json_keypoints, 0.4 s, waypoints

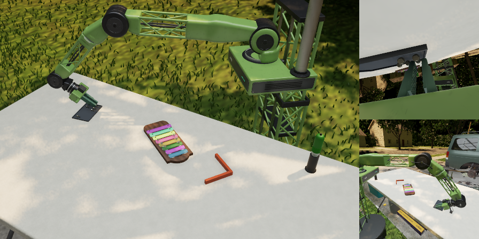R 883 -129 13, -75 32 -57, -39 -92 0, 14. Base. Camera 732 1566 1123, -14 -80 -59, -99 17 1
{"arm": {"points": [973.8, -167.5, 81.5, 889.9, -113.3, 12.8, 876.7, -144.6, 12.7]}, "base": [0.0, 0.0, 0.000]}

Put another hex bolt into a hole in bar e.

{"arm": {"points": [973.7, -166.6, 80.5, 887.1, -118.8, 11.8, 879.3, -137.2, 11.7]}}
